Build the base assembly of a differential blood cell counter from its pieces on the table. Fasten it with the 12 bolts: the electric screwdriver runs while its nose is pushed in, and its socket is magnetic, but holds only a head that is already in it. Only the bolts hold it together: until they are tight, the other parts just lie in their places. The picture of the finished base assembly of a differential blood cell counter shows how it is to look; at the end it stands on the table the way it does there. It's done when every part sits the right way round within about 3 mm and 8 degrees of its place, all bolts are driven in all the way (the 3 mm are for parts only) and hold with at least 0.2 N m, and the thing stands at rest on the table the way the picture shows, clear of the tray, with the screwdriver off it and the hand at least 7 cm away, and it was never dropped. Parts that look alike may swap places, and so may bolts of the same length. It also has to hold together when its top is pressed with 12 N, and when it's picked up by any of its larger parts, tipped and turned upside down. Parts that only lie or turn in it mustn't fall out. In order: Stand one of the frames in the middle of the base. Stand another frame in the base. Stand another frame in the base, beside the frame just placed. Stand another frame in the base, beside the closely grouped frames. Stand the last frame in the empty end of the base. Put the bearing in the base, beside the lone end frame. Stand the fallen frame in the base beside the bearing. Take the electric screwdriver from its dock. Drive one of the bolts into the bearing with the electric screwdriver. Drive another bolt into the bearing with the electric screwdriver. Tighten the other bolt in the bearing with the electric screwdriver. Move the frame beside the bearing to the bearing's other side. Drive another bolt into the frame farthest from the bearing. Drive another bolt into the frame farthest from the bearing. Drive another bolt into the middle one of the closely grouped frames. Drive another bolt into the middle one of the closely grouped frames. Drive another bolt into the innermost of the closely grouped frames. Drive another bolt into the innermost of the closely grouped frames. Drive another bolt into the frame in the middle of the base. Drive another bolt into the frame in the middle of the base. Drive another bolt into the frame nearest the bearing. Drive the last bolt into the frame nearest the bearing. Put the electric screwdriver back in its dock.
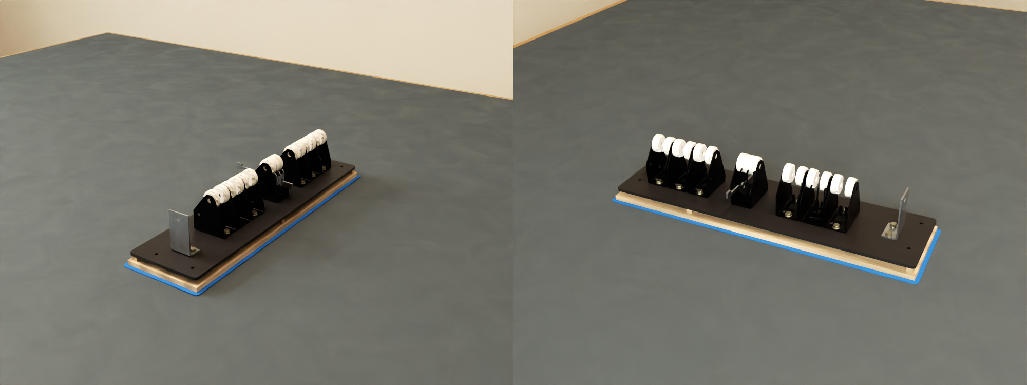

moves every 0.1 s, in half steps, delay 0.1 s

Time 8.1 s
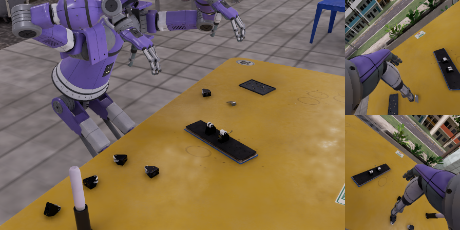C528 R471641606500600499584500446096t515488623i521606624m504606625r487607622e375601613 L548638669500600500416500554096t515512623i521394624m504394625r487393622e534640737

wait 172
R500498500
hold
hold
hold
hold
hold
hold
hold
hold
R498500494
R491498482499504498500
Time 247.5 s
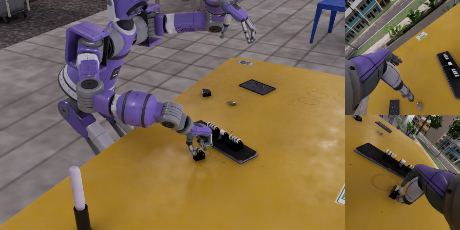C528 R518712582507600505585491552016t515525624i515568626m507543574r490540566e426659587 L557638662500600500416500554096t515512623i521394624m504394625r487393622e543640731

Rt500506500i500494500
Rt500506500i501494500
Ri501494500
Rt500501499i500498499
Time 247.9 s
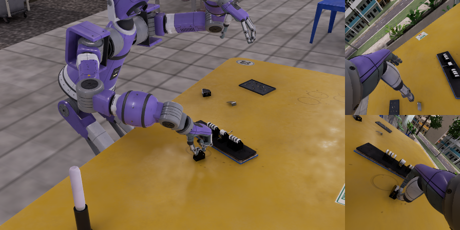C528 R518712582507600505585491552007t515531625i516561626m507543574r490540566e426659587 L557638662500600500416500554096t515512623i521394624m504394625r487393622e543640731

Rt501505498i501494498
Rt501510497i501490497m500500497r500500497
hold
Rm500500497r500500497
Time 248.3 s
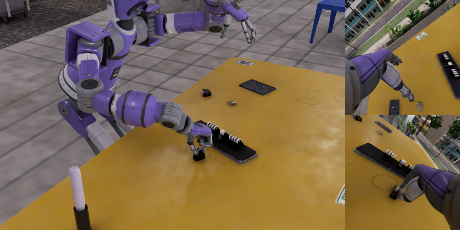C528 R518712582507600505585491552005t515531624i515560626m507543572r490540564e426659587 L557638662500600500416500554096t515512623i521394624m504394625r487393622e543640731

Rm500500497r500500497
Rm500500497
Rm500500497r500500497
Rm500500497r500501497
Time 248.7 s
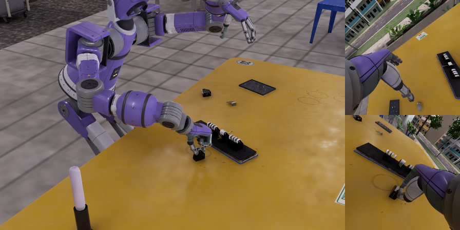C528 R518712582507600505585491551006t515531624i515560626m507543568r490540560e426659587 L557638662500600500416500554096t515512623i521394624m504394625r487393622e543640731

Rm500500497
Rm500500497r500501497
Rm500500497r500501498
Rm500501498
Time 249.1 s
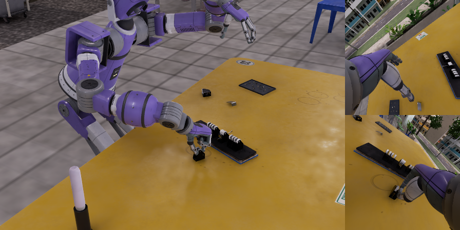C528 R518712582507600505585491552006t515531624i515560626m507544563r490543556e426659587 L557638662500600500416500554096t515512623i521394624m504394625r487393622e543640731

Rr500501499
Rm500501499
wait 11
R500490500
R500476500
R509468493499512502500t501509498
